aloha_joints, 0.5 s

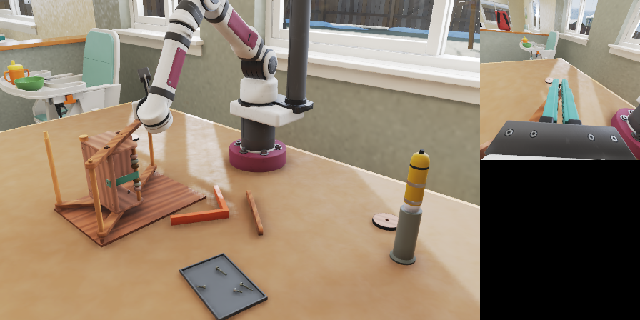R joints -10 47 104 -94 125 -68, 278 -138 968, -49 -85 -16, -87 50 2, 6. Camera 865 758 1261, -66 -64 -40, -69 72 0
[-0.173, 0.812, 1.808, -1.640, 2.181, -1.184, 0.08]

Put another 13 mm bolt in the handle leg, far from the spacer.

[-0.173, 0.824, 1.806, -1.632, 2.170, -1.170, 0.00]
